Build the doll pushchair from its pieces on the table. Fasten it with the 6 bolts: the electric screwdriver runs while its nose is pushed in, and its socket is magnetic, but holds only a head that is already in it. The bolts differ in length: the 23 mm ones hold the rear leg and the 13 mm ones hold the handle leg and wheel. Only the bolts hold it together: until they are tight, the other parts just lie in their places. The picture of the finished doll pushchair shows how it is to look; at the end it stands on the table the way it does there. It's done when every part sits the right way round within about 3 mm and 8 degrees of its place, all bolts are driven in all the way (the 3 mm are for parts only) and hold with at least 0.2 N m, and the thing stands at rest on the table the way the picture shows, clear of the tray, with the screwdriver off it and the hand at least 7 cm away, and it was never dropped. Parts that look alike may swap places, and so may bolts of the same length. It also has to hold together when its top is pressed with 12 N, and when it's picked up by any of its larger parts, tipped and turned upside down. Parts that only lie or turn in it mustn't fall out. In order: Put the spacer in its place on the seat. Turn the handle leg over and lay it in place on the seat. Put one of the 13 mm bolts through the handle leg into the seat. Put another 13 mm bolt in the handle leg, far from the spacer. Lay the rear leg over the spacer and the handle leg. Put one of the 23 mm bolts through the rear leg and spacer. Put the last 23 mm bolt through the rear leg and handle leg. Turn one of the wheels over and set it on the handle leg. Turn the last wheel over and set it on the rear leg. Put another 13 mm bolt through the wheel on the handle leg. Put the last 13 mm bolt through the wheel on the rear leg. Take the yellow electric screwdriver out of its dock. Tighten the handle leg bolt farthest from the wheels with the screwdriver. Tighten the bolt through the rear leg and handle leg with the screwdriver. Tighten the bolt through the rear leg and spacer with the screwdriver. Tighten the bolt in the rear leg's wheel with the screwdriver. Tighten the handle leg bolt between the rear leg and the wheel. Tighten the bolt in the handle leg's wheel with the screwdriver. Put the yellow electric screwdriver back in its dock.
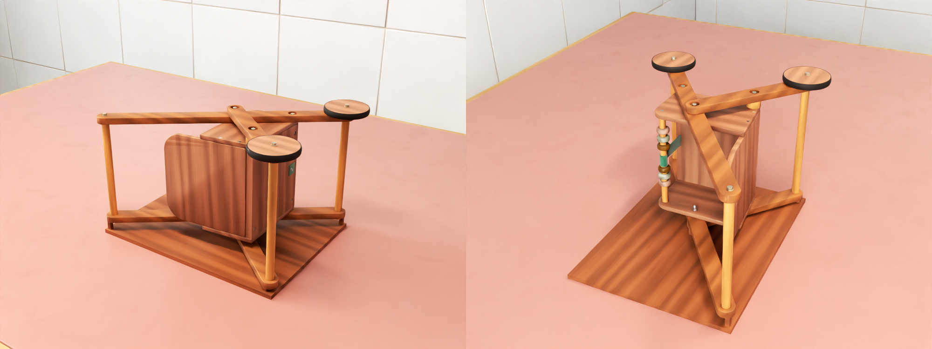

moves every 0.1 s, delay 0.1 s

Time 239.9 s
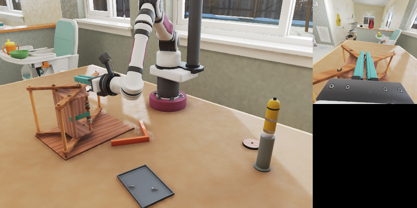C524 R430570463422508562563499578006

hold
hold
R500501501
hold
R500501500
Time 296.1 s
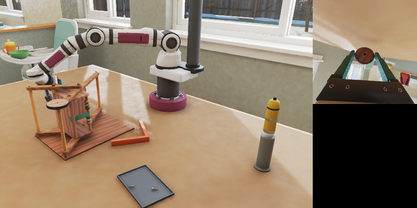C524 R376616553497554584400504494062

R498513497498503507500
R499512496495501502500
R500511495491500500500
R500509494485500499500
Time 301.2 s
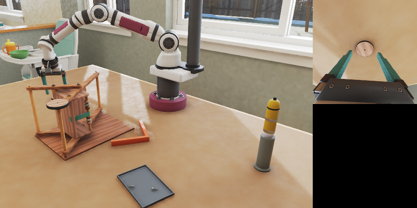C524 R375620550496598520401499487078

R501506501
R501507501
R500507501
R500506500
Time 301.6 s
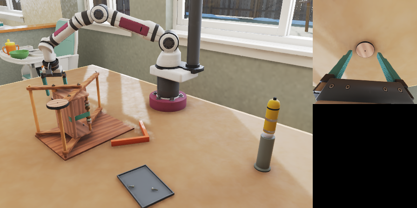C524 R376622551497598520401499487078

R500506500
R500505500
R500505500
R500503500
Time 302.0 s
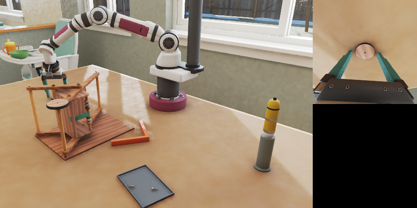C524 R376625551496598520401499487078

hold
R500500500500500500460
R500500500500500500460
R500500500500500500460
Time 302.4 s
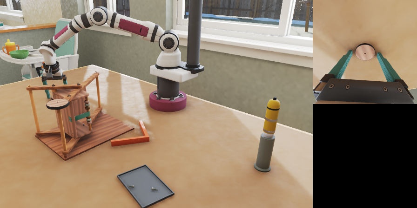C524 R376625551497598520401499487072

R500500500500500500460
R500500500500500500490
R500500500500500500490
R500500500500500500490
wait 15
R499498500
R499494500
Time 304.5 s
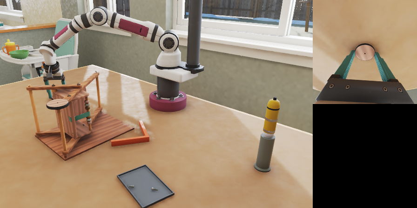C524 R375625551497598520401499487062

R498489499
R498483496500499500500
R498478491500497499500
R497475485499495499500
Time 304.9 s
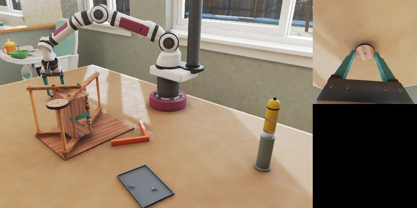C524 R375617548496598520401499484062

R497475476498492499500
R498476469498490499500
R499477464498489499500
R500476463498489499500
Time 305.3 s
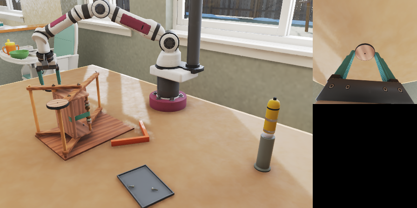C524 R374608537495598517404500472062

R500475463497488499500
R501475463497488498500
R502475463497488498500
R502477463497488499500
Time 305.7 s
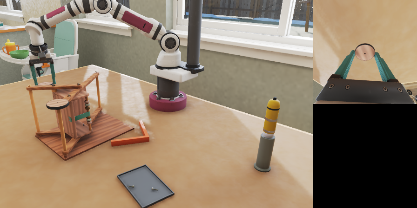C524 R375597521494599513411500455062

R503477464497488499500
R504477464497488499500
R506477463497488499500
R507478462497487499500
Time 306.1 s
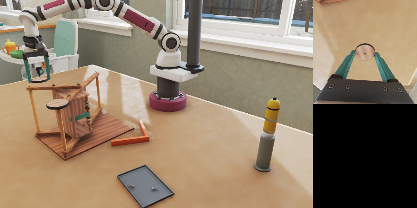C524 R377587505493599508420499440062

R510478463497487499500
R513477464497488499500
R515479464496487499500
R515482465496487498500
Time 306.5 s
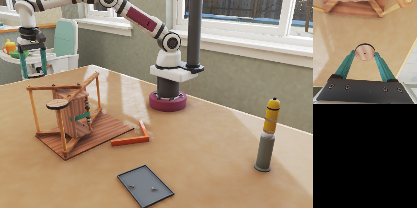C524 R383576488493600501435497424062

R516484465497487498500
R517484465497486499500
R518484465496486499500
R519486465496486499500
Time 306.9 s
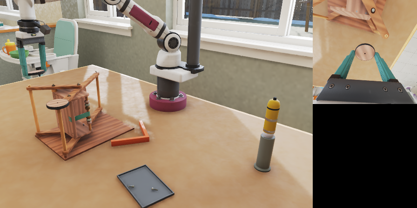C524 R390570475495600497449495414062

R521490465496485499500
R524495466496485498500
R523501470497487498500
R519507475497489499500
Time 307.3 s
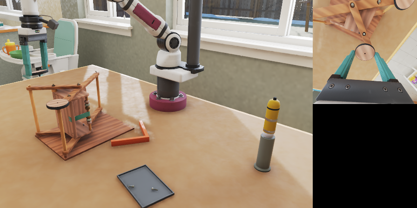C524 R400568459498600491470491405062

R514509481497491500500
R509508487498494499500
R505505494
R502502498
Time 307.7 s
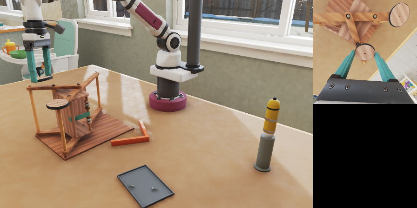C524 R404571455500599489477489403062

hold
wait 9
R498500500
R495500501
R491501503
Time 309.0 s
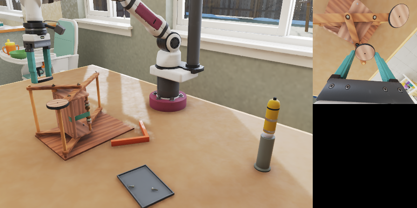C524 R403571455500599489477489403062

R487502504
R486503504
R486503504
R485502503
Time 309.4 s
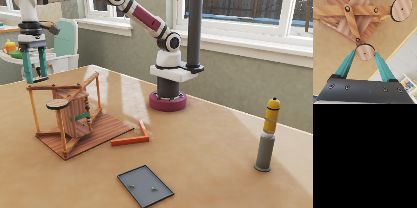C524 R398572456500599489477489403062

R485501503
R486501504
R487501504
R490501502
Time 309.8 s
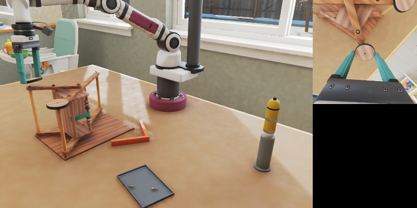C524 R392572458500599489477489403062

R493502501
R496502501
R498502500
R500502500
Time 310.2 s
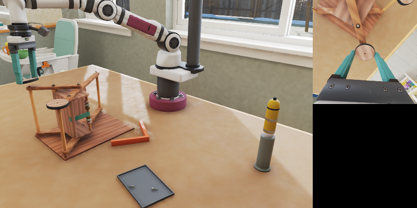C524 R390573459500599489477489403062

R501502499
R500502499
R500502500
R500503500
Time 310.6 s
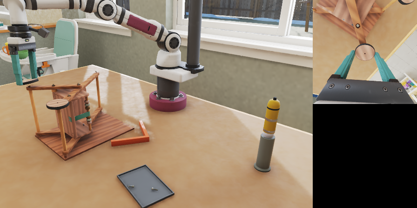C524 R390574458500599489477489403062

R499503500
hold
R500501500
R500501499
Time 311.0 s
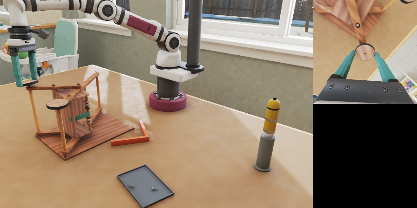C524 R389575458500599489477489403062

R500502499
hold
R501501500
hold
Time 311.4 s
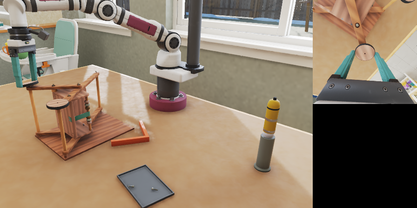C524 R389576458500599489477489403062

R501501499
hold
R501501499
hold
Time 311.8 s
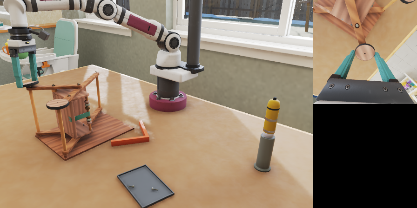C524 R390576458499599489477489403062

R501500499
R501500499500499501500
hold
R501500500500500500500
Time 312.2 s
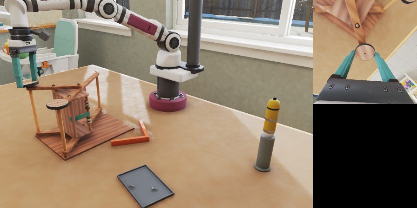C524 R390576458498599489478489403062

R501500500501500501500
R501500500502500503500
R501501500504500505500
R501501500506500507500
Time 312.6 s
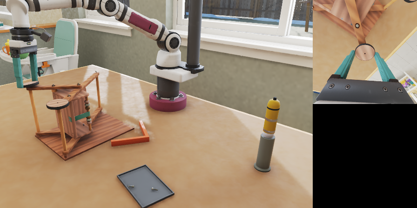C524 R390576458493599492478491403062

R501500500507500508500
R501500500507500508500
R500500500506500506500
R500501500503500504500
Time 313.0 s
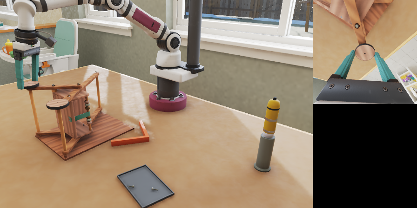C524 R390576458481598503479499402062

R500502500501500502500
hold
R500501500
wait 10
R500500499500500499504
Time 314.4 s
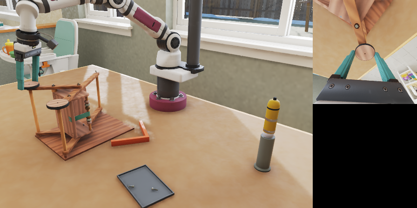C524 R390577458480598503479499402062

hold
R500500500500500500514
R500498500
R500494500
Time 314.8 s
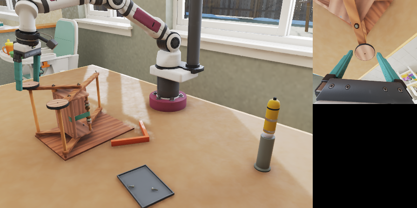C524 R390576458480598503479499402076

R499488500
R499483500
R500482499
R500483499
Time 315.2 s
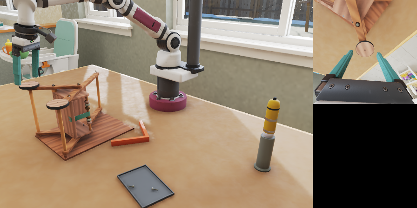C524 R390570458480598503479499402076

R500486500
R500491501
R500495500
hold
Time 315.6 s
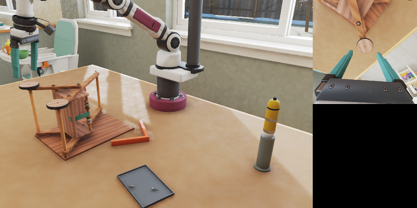C524 R390566458480598503479499402076

R500500500
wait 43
R502499499500499500500
R505498496501496500500
R511496491501490499496
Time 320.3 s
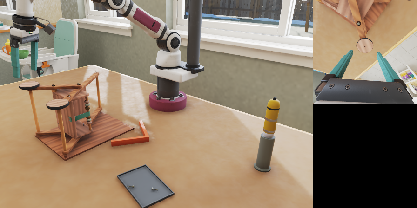C524 R390565457480598503480499402076

R518492486502483498500
R525489482503477498492
R532489477504472498500
R536489474504469497496
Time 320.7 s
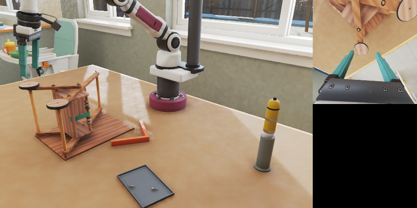C524 R401561450482598502513504401068

R538488473504468497500
R540490473504467497495
R540493475504466497500
R540497477503465497496
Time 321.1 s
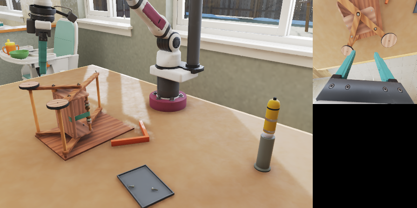C524 R417557439485599500558509419059

R540501477503465497500
R539505477504465497496
R538508476504466497500
R537512475503466497496
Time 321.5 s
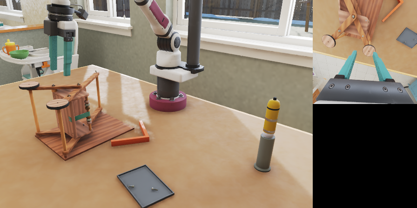C524 R434559429489599499591510459051

R536516474502467498500
R534520474502468498495
R532523474502468498500
R531525475502469498496
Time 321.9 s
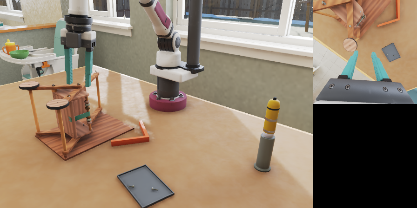C524 R447566420491600498600509501042

R531526476502471498500
R531527476501472498496
R531529476501473499500
R531531477501474499496
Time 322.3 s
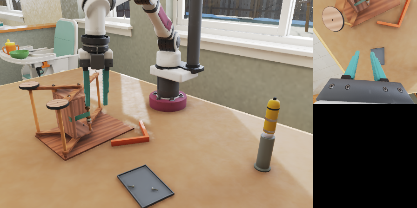C524 R460577410495600499590505543034

R529533479500474498500
R528534480500475498495
R527535481500476499500
R528535481500477499496
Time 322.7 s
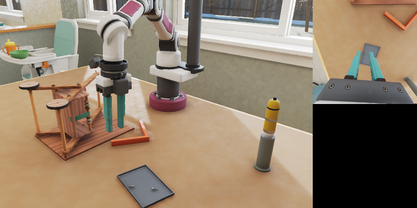C524 R474593400497600499564503576025

R529535480500477499500
R529535480500478499496
R528534481500479499500
R524533483500481499497
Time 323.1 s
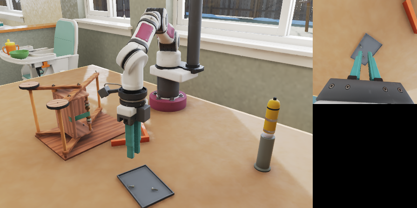C524 R485606393498600500539501592017

R519530486499485499500
R513526490499490499500
R506521494499495499500
R502515497499498499500
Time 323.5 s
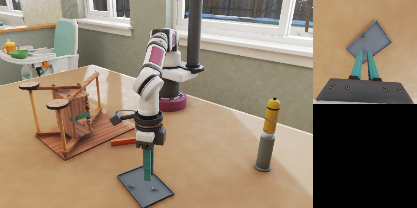C524 R493618389499600500520500598014

R501509498
R500505499500500500500
hold
hold
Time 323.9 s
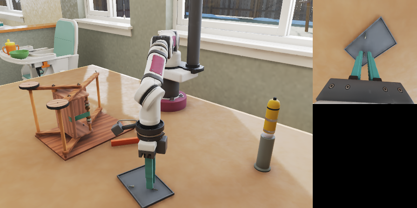C524 R493621388499600500519500598014

hold
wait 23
R500501499500499500500
R500502499500497500500
R501504499499496500500
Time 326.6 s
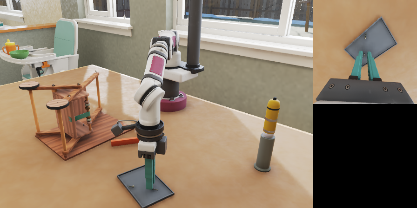C524 R493622388499600500518500598014

R501505499499496500500
R500504500500497500500
R500503500
R500502499
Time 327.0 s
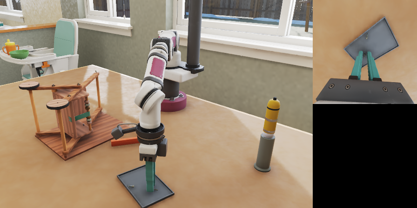C524 R493624388499600500513501599014

hold
R499502500
R499502500
R500502501
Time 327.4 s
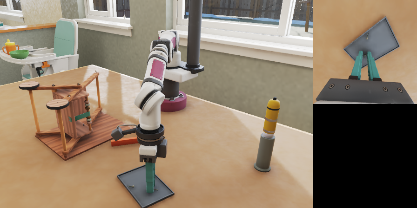C524 R493624387499600500513500599014

R501501501
hold
hold
R500500500500500500486
hold
